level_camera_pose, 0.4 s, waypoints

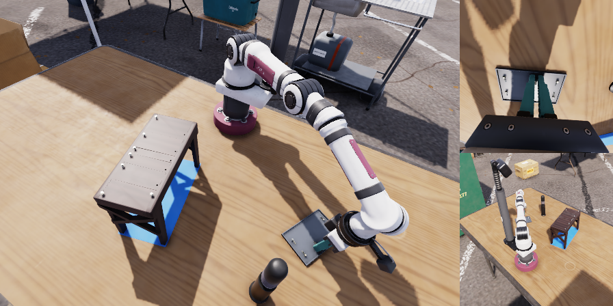R 278 603 210, -8 99 12, -84 0 -54, 6. Camera 619, 5 76 65, 100 -7 0
R570651303492599512416500446006

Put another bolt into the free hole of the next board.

R566646302488599510426498433004
